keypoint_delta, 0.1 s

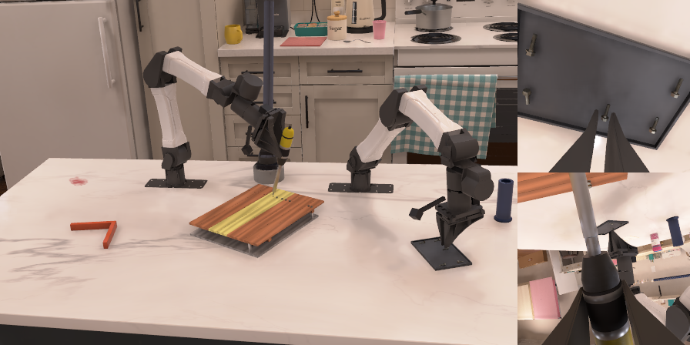R 25 689 1821, 71 47 -53, 60 0 80, 32. L 421 847 1538, 9 100 3, -30 0 95, 11. Camera 1634, -2 38 93, 100 6 0

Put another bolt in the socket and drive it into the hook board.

R501502500503501503498501496 L499506502501500500499500499
